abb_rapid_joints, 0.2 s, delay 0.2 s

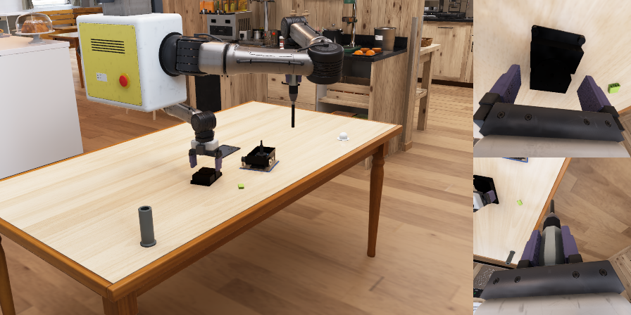R joints 80 67 -69 120 92 -102 -162, 431 -332 395, 0 0 -100, 57 -82 0, 30. L joints 52 11 -103 108 48 -85 -61, 277 -39 58, 0 0 -100, 27 -96 0, 94. Torso joints 419. Base. Camera -1042 -1236 733, 74 58 -34, 61 -79 -3
T_ROB_R: MoveAbsJ [80.2,66.6,-69.1,120.1,92.4,-102.2,-162.1], vmax, fine, tool0;
T_ROB_R: g_MoveTo 30.5;
T_ROB_L: MoveAbsJ [52.1,11.4,-103.4,108.5,47.9,-84.6,-60.8], vmax, fine, tool0;
T_ROB_L: g_MoveTo 94.0;
Set_torso [419.3];
Set_base [0.0,0.0,0.0];

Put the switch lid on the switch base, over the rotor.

T_ROB_R: MoveAbsJ [80.3,66.6,-69.1,120.0,92.5,-102.3,-162.2], vmax, fine, tool0;
T_ROB_R: g_MoveTo 0.0;
T_ROB_L: MoveAbsJ [50.9,11.1,-104.1,106.1,46.6,-83.0,-61.2], vmax, fine, tool0;
Set_base [0.0,-0.1,0.0];
